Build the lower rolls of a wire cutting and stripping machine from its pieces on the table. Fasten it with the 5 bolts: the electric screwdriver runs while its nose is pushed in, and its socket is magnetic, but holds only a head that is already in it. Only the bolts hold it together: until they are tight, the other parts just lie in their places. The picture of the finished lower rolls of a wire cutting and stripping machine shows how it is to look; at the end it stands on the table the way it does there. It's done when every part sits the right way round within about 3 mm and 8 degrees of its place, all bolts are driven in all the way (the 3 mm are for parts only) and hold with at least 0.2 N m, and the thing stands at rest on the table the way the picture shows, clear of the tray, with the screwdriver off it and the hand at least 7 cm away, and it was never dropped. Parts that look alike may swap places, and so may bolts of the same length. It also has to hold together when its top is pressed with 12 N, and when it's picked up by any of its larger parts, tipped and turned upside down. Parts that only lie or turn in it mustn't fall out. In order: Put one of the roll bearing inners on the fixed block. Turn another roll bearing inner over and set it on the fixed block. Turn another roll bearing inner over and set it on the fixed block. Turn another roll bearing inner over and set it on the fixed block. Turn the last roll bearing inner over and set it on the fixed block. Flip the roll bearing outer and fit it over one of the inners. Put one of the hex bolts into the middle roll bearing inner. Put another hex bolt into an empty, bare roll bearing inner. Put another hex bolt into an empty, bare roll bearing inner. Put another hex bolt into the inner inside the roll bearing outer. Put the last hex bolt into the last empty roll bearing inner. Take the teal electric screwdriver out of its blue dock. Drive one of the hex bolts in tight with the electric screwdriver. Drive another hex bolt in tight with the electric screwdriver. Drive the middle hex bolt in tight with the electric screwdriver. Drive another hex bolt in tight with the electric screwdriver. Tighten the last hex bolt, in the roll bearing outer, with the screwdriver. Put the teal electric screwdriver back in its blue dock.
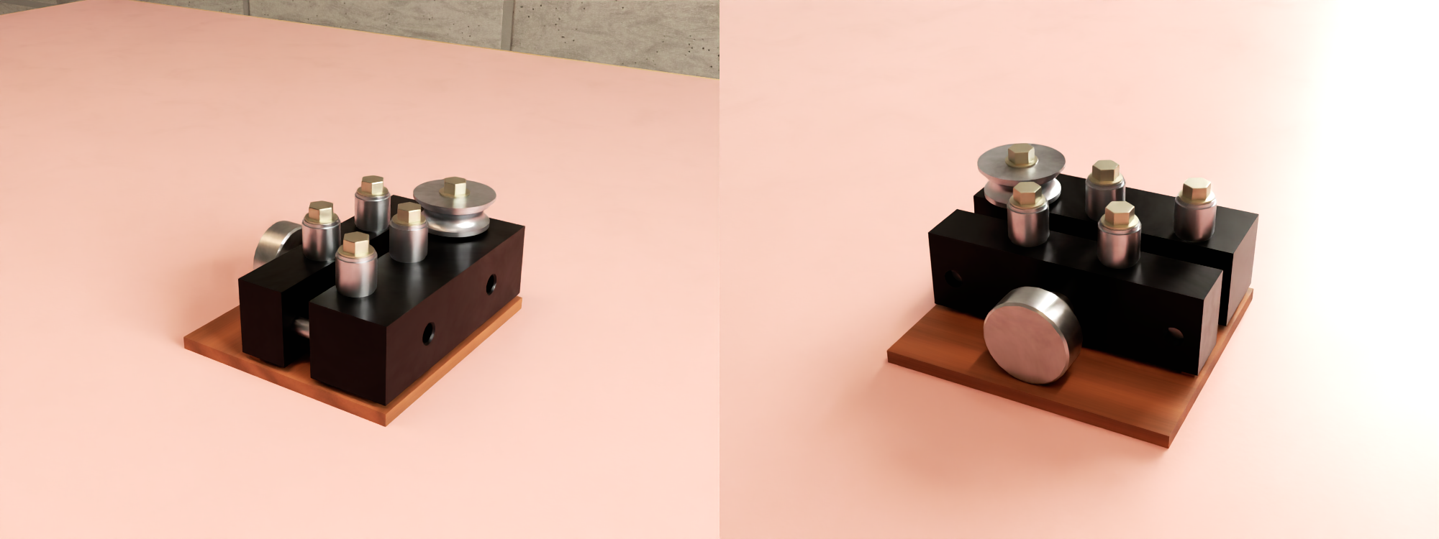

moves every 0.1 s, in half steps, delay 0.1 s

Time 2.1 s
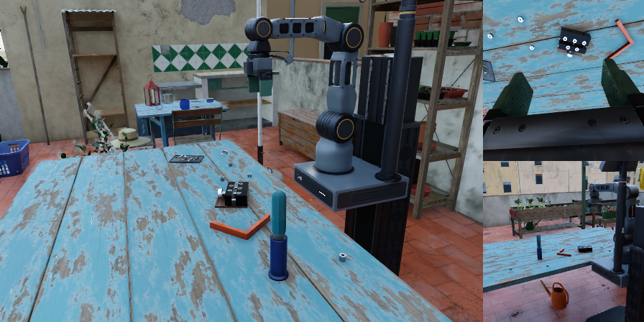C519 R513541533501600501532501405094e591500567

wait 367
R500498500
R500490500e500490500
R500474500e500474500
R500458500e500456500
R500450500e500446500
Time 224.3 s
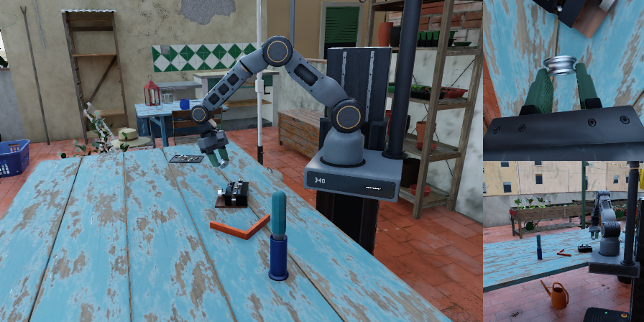C519 R478607544533594488423520439033e530509545

R504500386472490483500
R504500386472490483500
R505498384472490483500
R502498386474490483500
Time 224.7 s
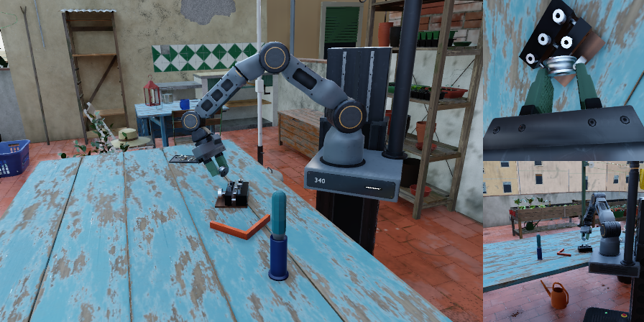C519 R479606520545585474431515430033e525513537

R502498388476490483500
R502498390476490483500
R502500388475492485500
R502506388477492485500
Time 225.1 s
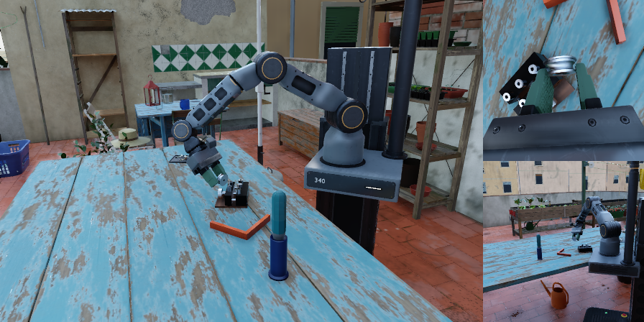C519 R480606498557574464437511423033e521520528

R502514388477492485500
R503530396479492488500
R504548410481494488500
R505560438485496490500
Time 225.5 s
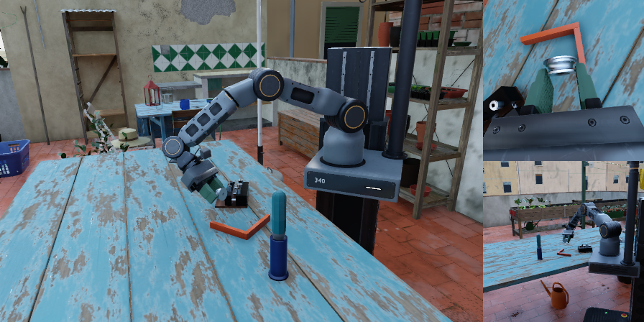C519 R480610476566563458443505418033e517532519

R502564464487496493500
R500550486492498495500
R500538496496500498500
R500520500
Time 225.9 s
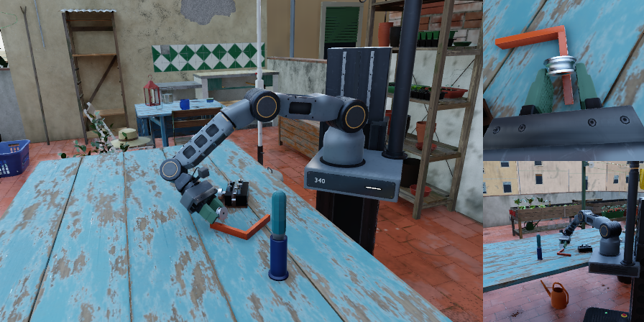C519 R480621469570556455445501417033e514547514

R500508500
hold
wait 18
R500504500
R502510500
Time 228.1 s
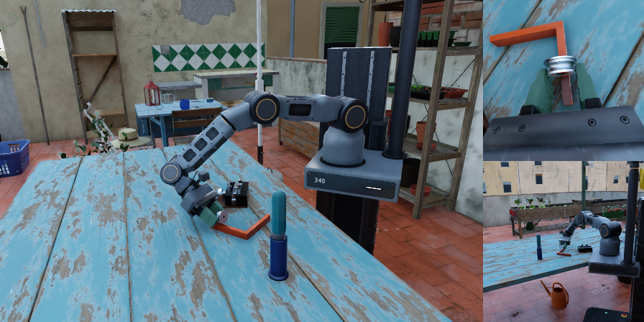C519 R481623469569556455445501417033e513549514

R502514500
R500512500
R500508500
R500504500500500500514
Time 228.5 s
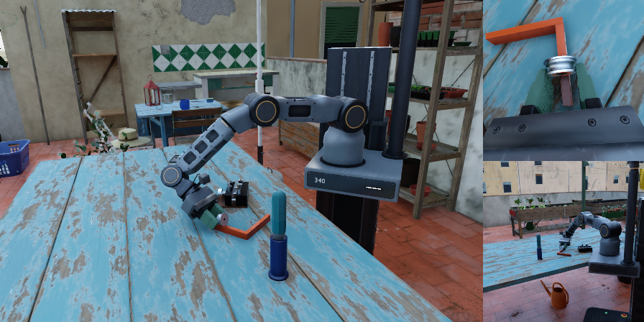C519 R481625469570556455445501417033e513551514

R500506500500502500510
hold
hold
hold
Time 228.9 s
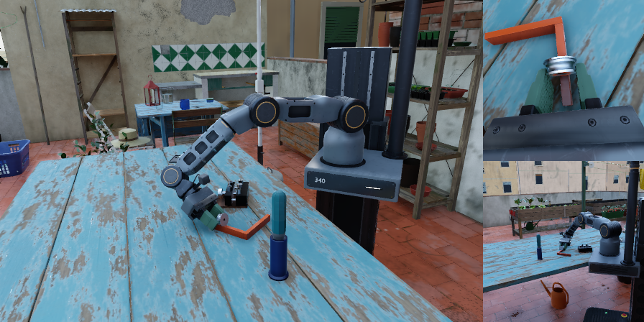C519 R481625469570555454444501417033e513551514

hold
R500498500
R500496500505500509500
R500494500512500517500
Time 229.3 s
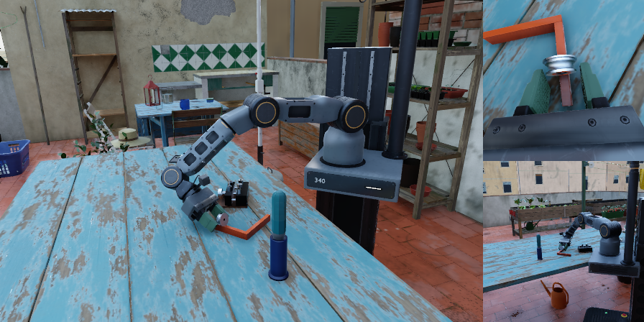C519 R481626469569555454444501417043e513551514

R502492498519498526500
R502492498521498530500
R502492498523500533500
R502492498523500533500
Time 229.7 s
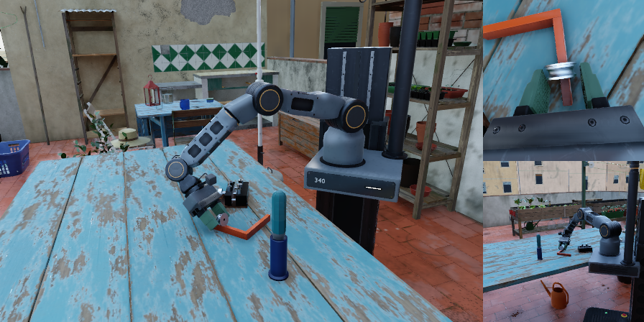C519 R481625469559571462445501417043e516540512

R504494496523500533500
R504496496521500532500
R504496496523500533500
R504496496523500533500
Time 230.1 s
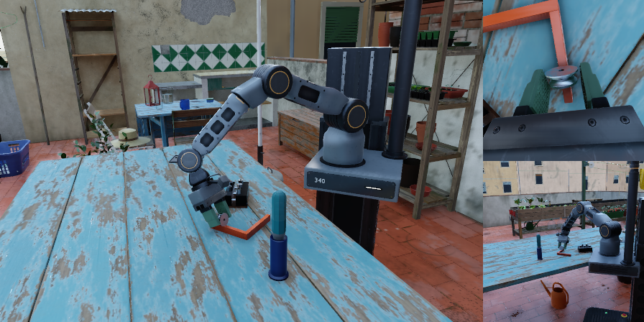C519 R482624468540588474444501417043e523528509

R504496496523500533500
R504496498521500532500
R504498496523500533500
R504500496523500531500
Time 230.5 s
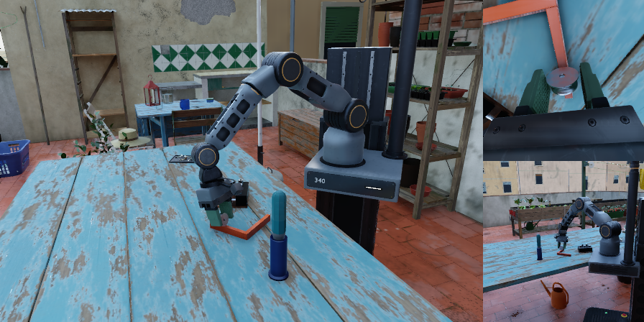C519 R483623468518598489444501417043e530519506

R505500494523500531500
R504500496523500533500
R506500497523500533500
R506502497521500532500
